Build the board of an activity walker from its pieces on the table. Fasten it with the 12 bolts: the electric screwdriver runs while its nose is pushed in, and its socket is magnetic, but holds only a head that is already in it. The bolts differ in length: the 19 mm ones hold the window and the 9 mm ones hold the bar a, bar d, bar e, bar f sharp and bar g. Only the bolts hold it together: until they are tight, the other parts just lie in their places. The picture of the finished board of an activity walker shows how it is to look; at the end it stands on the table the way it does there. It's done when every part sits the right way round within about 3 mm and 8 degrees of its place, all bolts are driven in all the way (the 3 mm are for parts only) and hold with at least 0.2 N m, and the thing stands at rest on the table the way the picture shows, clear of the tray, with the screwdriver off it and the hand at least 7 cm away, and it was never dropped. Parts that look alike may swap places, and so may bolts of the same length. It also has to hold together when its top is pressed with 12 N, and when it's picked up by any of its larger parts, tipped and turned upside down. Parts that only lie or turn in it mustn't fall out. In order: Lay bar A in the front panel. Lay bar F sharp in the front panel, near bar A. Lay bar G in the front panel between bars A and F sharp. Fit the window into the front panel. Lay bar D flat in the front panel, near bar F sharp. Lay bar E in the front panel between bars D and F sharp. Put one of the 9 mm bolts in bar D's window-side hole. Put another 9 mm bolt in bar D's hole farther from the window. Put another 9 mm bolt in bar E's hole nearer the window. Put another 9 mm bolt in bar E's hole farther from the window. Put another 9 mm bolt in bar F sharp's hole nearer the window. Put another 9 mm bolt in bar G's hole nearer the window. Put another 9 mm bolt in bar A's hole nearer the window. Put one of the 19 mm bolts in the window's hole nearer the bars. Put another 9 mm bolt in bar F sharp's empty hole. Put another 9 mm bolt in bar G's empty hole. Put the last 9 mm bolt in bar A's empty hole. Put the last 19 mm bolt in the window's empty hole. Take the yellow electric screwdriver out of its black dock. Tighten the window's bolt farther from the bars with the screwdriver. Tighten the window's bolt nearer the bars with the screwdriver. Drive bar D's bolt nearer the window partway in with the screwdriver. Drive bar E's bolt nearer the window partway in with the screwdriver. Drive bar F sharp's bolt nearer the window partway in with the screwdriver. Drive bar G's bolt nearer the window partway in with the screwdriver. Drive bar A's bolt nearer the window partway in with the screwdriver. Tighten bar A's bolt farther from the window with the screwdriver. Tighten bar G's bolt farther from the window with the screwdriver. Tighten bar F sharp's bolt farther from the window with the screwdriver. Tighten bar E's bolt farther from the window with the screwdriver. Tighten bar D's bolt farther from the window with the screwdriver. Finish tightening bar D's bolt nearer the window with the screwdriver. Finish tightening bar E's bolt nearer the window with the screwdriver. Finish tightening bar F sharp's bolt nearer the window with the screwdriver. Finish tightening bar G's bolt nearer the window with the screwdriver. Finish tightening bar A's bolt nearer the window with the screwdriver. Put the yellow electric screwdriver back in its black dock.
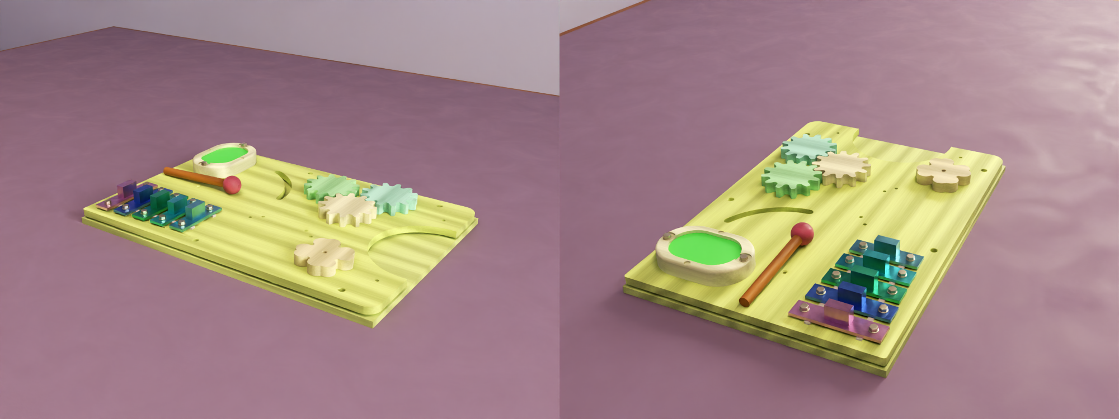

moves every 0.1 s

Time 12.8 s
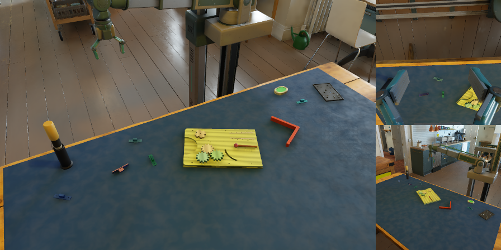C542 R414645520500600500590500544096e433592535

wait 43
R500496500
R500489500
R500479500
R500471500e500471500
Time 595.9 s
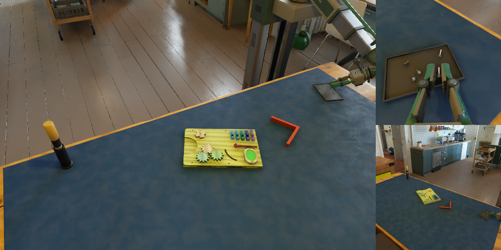C542 R689710558413547513514500599010e728672571

hold
hold
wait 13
R500502500
R499503500
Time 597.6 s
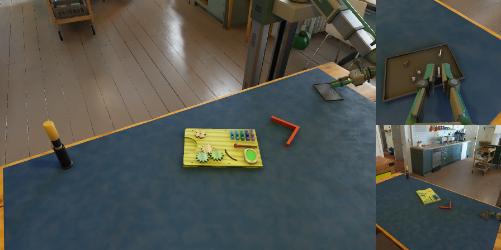C542 R689710558413547513514500599012e728672571

R499505501499500499500
R499505501
R500505501
R500504500
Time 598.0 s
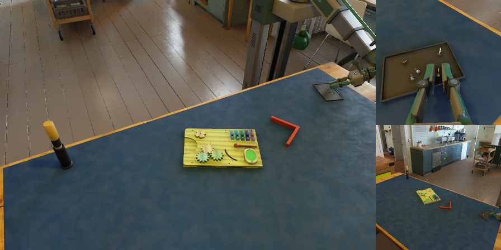C542 R689711558413548512514501599012e728673571

R500504500
R499504500500500500495
hold
hold
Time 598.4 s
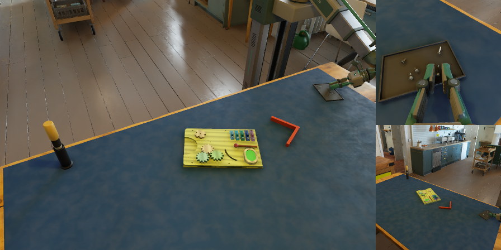C542 R689712558413548512514501599008e728674571

hold
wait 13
R500499500
R500495500
R497489497500501499500
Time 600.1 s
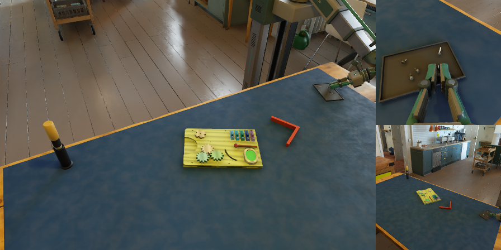C542 R689712558413548512514501599006e728674571

R493483494499502498500
R484480487499505495500
R475480480498508492500
R465483472498511489500
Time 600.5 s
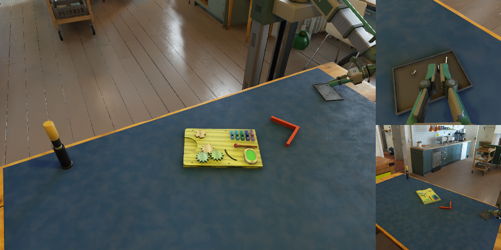C542 R683705553417554517521501598006e722666567

R458488465497514487500
R454492460496516485500
R451495456495517484500
R449496454493516484500
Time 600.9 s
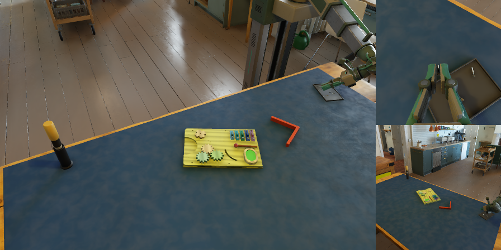C542 R667702540433568528539500592006e703657550

R447496454493516485500
R447496454492516486500
R447498455491517486500
R448498454490517486500
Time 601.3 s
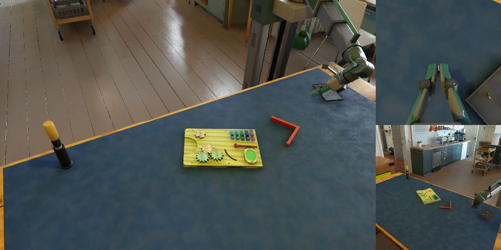C542 R649701524452581532556500583006e679650532

R448498454490517487500
R448496454489517487500
R448497454489517488500
R448496454488517488500
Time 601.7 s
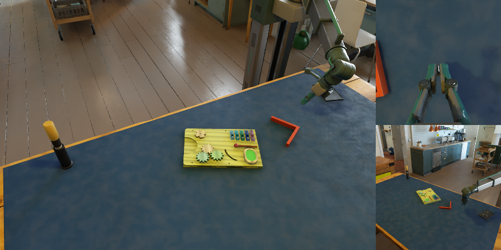C542 R631700509472591529572500569006e653644518

R448497454487516489500
R448496455486516490500
R448495456486517490500
R447495455485517491500
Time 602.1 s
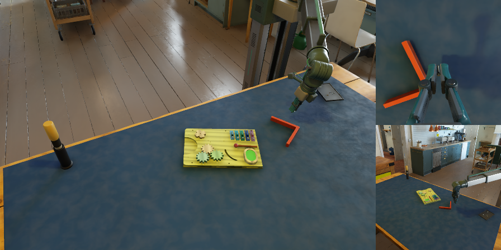C542 R614699494488598518584500554006e629640508

R446495454485517491500
R445495454485517492500
R445495454484517493500
R446496453484517494500
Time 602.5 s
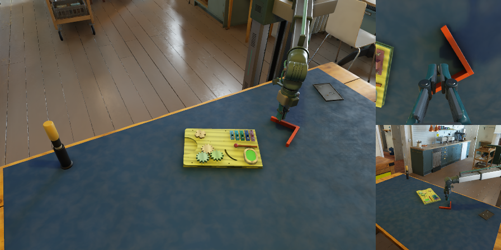C542 R595697478499600502593500536006e606637501

R447496452483517495500
R447496452483517496500
R447495452483517496500
R448496454484516497500
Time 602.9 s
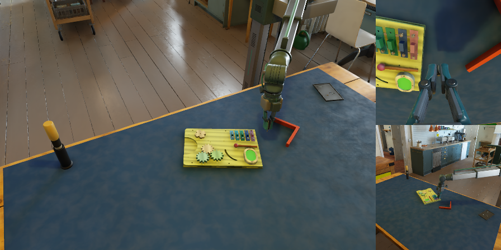C542 R576696462503598482599500516006e587637496

R449497456484516498500
R455501463486514499500
R464505470488512500500
R476510479492508500500
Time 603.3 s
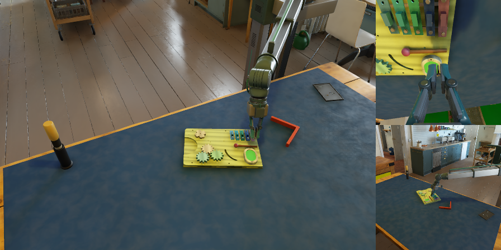C542 R562696449500594467600500500006e573639491

R486512487495505500500
R493512494497502500500
R498510498
R500506499
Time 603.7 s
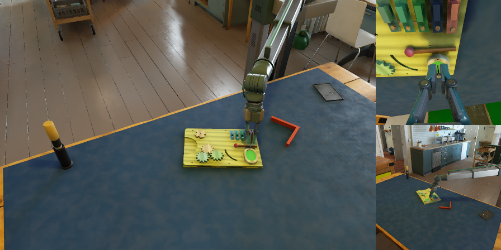C542 R559700447499593464600500497006e570643490

hold
hold
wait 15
R499501500500500499500
R498503501500500497500
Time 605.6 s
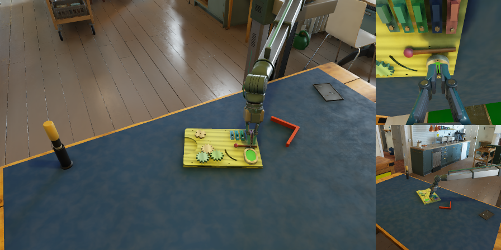C542 R559700447500593464600499497006e571644490

R498505501
R499506501
R500505500500500499500
hold
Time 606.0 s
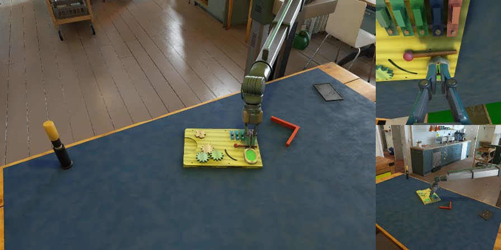C542 R559702447502593464600497497006e569645490

hold
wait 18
R500501500500500499500
hold
R500502500
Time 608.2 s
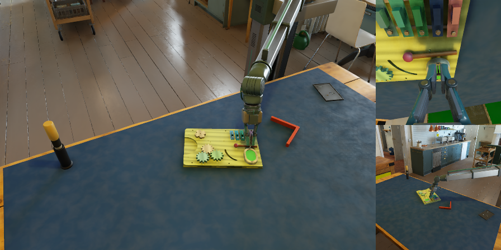C542 R559703447503593464600496497006e568646490

R500503500
R500503500
R500503500
R500503500
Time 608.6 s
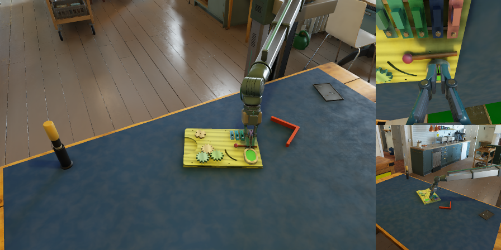C542 R559703447503593464600496497006e568647490

hold
hold
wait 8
R500501500
R500503500
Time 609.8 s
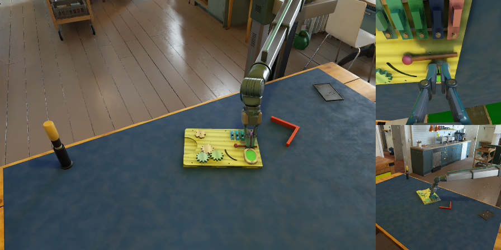C542 R559704447503593464600496497006e568647490

R500504500
R500505500
R500504500
R500504500500500500503
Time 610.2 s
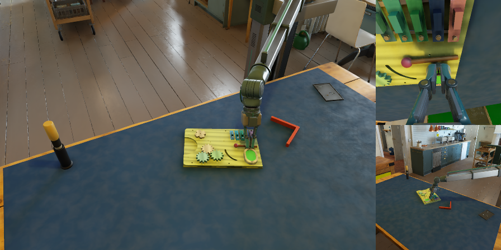C542 R559706447503593464600496497006e568648490

hold
hold
hold
R500500500
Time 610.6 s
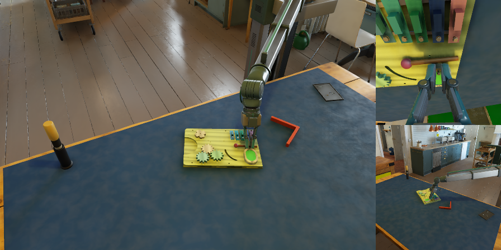C542 R559706447503593464600496497009e568649490

hold
hold
hold
hold
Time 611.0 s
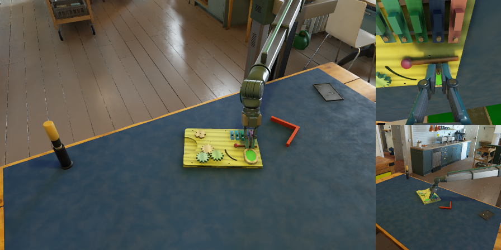C542 R559706447503593464600496497009e568649490

hold
hold
hold
hold
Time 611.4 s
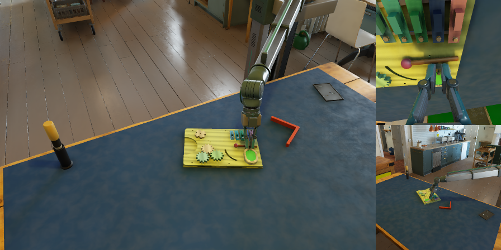C542 R559706447503593464600496497009e568649490

hold
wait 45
R500499500
R500497500
R501493501
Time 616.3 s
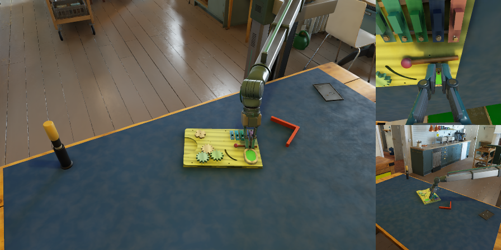C542 R559706447503593464600496497009e568649490

R503489502
R508485506502498500500
R516483512505496500500
R525484519508493500500
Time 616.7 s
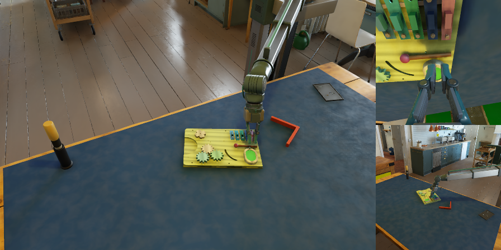C542 R562701450504594467600496500009e570644491

R537489528512490501500
R545494535514488501505
R551500540516486502500
R554502542517486503503
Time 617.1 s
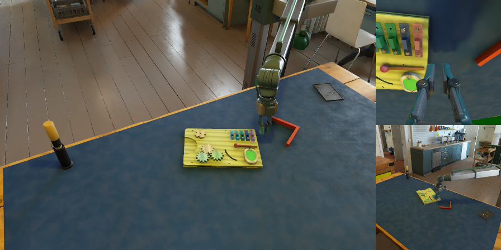C542 R577699461506598483599496513014e582640493

R556503544518485504500
R556502545518485504500
R554502545517485505500
R553502544517485506500
